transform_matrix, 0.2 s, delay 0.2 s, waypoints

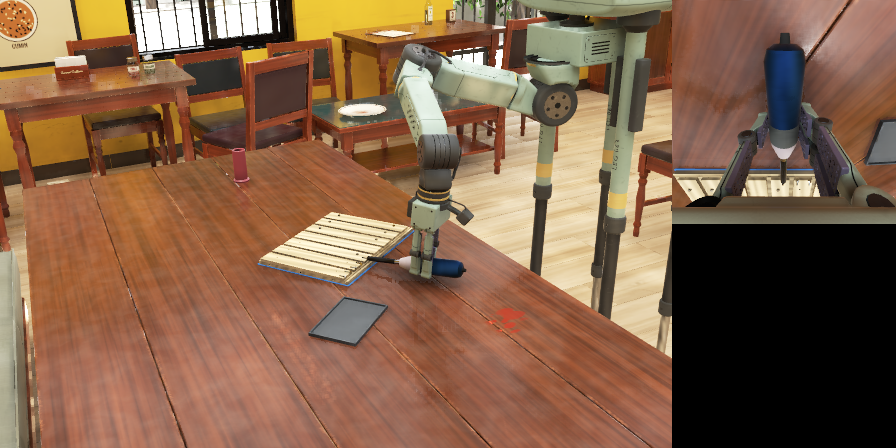R 721 240 36, 6 -8 -100, 82 57 1, 37. Base. Camera 1398 1373 690, -36 -85 -39, -91 41 -5
matrix: -0.567 0.822 0.061 0.721 0.818 0.570 -0.078 0.240 -0.099 0.006 -0.995 0.036; gripper: 0.037
base: 0.000 0.000 0.000

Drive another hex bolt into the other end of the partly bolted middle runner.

matrix: -0.567 0.822 0.058 0.721 0.819 0.570 -0.074 0.238 -0.093 0.006 -0.996 0.037; gripper: 0.020
